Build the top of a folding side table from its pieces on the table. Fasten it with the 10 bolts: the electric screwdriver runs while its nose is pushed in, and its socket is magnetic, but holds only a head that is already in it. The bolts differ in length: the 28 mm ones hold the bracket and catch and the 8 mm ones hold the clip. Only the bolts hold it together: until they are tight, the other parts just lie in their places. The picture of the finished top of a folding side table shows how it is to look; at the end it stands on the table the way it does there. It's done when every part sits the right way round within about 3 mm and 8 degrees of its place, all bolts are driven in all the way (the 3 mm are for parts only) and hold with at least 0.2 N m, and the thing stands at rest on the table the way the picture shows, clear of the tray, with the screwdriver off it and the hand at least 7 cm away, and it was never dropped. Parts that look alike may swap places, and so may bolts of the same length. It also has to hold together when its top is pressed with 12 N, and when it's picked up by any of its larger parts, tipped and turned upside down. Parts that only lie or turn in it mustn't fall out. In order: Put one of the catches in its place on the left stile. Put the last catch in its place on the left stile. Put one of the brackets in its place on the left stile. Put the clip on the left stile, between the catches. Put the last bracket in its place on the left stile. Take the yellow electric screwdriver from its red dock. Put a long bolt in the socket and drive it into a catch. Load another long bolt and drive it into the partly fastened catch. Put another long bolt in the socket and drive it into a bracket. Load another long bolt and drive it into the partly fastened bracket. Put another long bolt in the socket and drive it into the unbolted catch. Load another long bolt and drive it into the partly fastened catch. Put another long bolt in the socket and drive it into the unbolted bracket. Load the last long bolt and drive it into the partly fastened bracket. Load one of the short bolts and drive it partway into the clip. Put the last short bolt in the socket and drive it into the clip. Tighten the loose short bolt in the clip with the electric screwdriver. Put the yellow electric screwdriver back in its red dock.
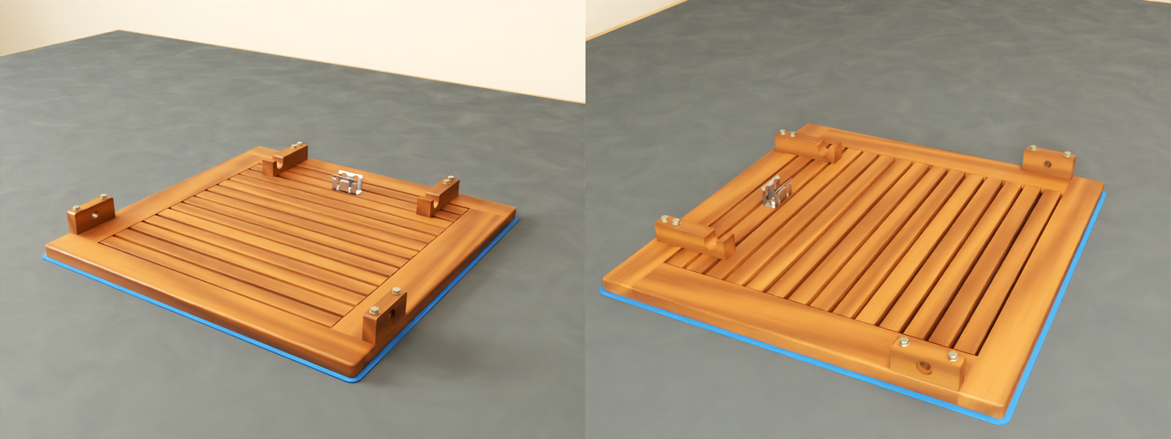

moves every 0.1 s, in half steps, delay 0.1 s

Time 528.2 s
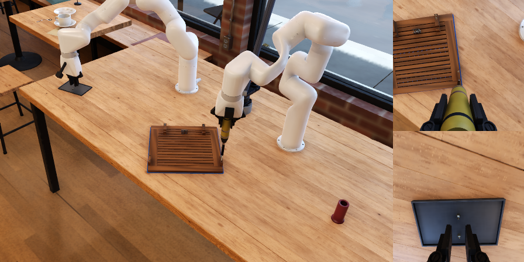C537 R353773704502600503409500542020e446664717 L540725563500597525600502492033e625641608

R501500497
hold
hold
hold
hold
hold
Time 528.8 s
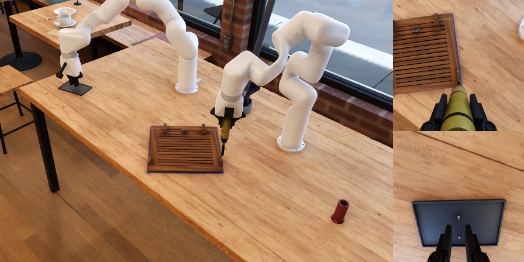C537 R353773704502600503409500542020e446664717 L540725563501597525600501492033e624641608

hold
hold
hold
hold
hold
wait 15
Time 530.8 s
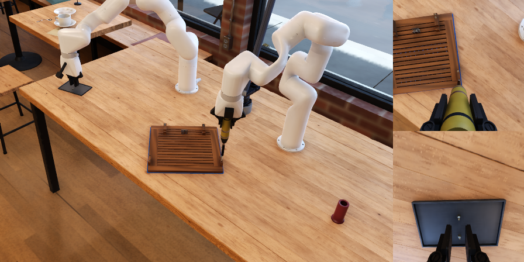C537 R353773704502600503409500542020e446664717 L540725563501597525600501492033e624641608

hold
hold
hold
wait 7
L499500503
L499504503
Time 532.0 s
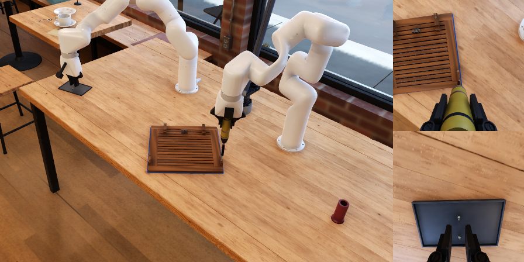C537 R353773704502600503409500542020e446664717 L540725563501597525600501492033e624641608

L501506502
L502506499
L500504500
L500506500
L500506500
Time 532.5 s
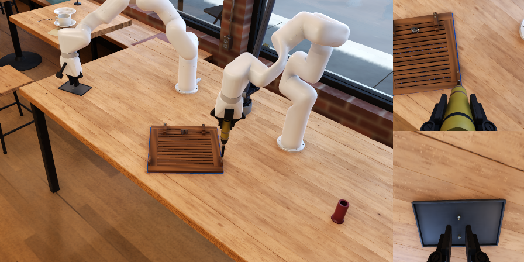C537 R353773704502600503409500542020e446664717 L540727563501597525600501492033e624641608

hold
L500500500
hold
hold
hold
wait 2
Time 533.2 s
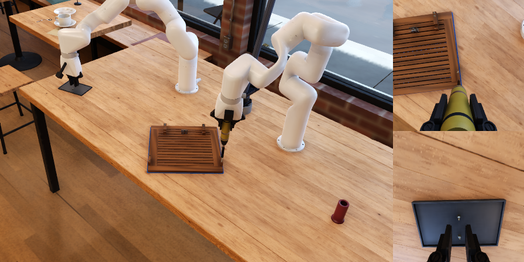C537 R353773704502600503409500542020e446664717 L540728563501597525600501492033e624641608

hold
hold
hold
hold
hold
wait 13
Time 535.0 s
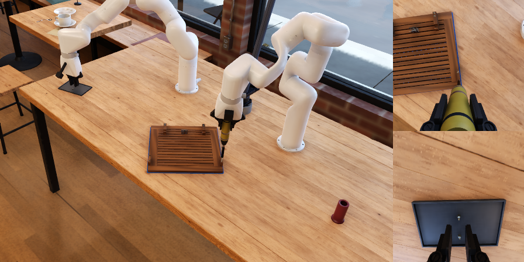C537 R353773704502600503409500542020e446664717 L540728563501597525600501492033e624641608

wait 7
R500504500500500500492 L499500498
R500510500 L499506498
R499518503 L500512500
R499520503 L503514501
R499518503 L500510500
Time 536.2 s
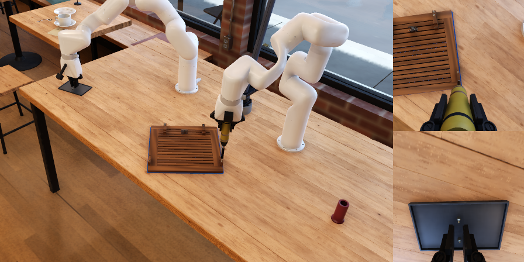C537 R353776704502600503409500542011e445665717 L540730563501597525600501492033e623641607

R500512500 L499506498
R500510500 L499506498
L500506500
R500502500500500500494
R500496500500500500494 L500500500
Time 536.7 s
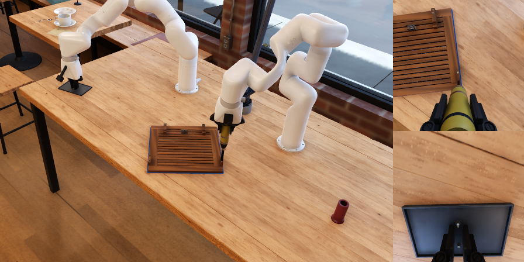C537 R353778704502600503409500542012e444666717 L540732563501597525600501492033e623641607

R500496500500500500494 L500500500
R500502500500500500488
R500506500
hold
hold
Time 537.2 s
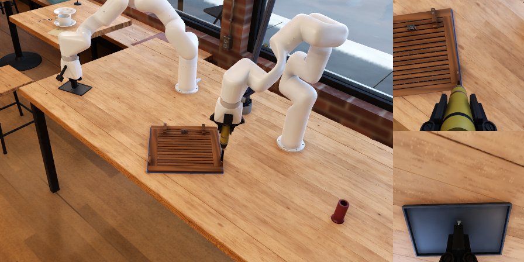C537 R353778704501600503409500542000e444666717 L540732563501597525600501492033e623641607

hold
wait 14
R503504501
R504496500 L500502500
R504484500500500500514 L500506500
R500466500500500500512 L500508500
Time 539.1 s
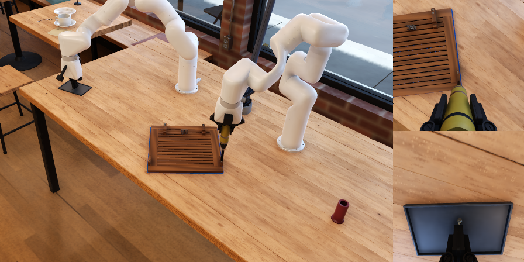C537 R354777704502600503409500542000e445666717 L540732563501597525600501492033e623641607

R497448499500500500520 L503512501
R496440498
R496448498500500500500
R496488500
R501536502 L500508500
